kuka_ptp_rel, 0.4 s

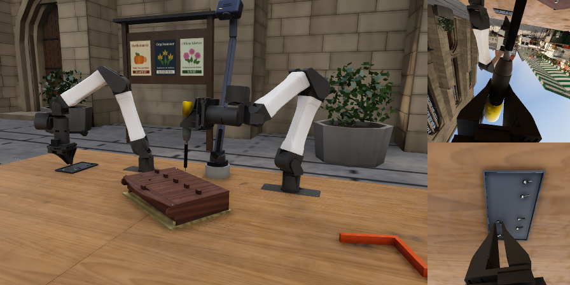R joints -64 16 107 55 90 -76, 168 -614 30, 2 -3 -100, -21 98 -4, 12. L joints 43 -21 145 -38 36 0, 215 -32 230, -12 -99 4, 99 -11 4, 29. Camera 1119 433 368, -91 -37 -19, -38 93 1

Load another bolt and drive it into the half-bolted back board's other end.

R: PTP_REL {A1 1.76, A2 -1.66, A3 3.27, A4 -0.69, A5 0.00, A6 -18.63}
L: GRIP(24.3)
